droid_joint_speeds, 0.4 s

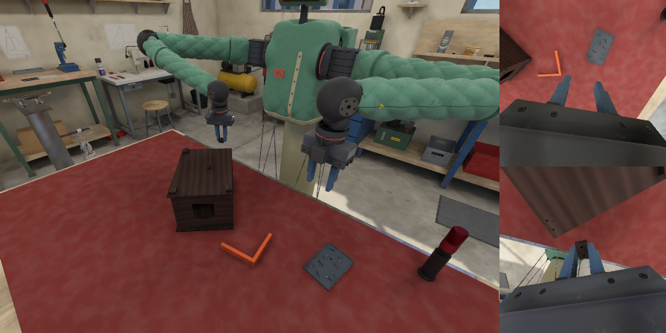R joints 99 41 -110 134 -95 75 63, 524 -82 966, 0 1 -100, 49 -87 -1, 20. L joints 96 72 -93 114 93 -92 -144, 678 448 1083, 0 0 -100, 10 100 0, 44. Torso joints 707. Base. Camera 1141 603 1434, -63 -53 -56, -65 76 1

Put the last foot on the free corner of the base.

[0.02, -0.27, 0.07, -0.13, 0.10, 0.01, -0.43, 1.00, 0.00, 0.00, 0.00, 0.00, 0.00, -0.01, 0.00, 0.60, -0.003, 0.000, 0.000, 0.000]
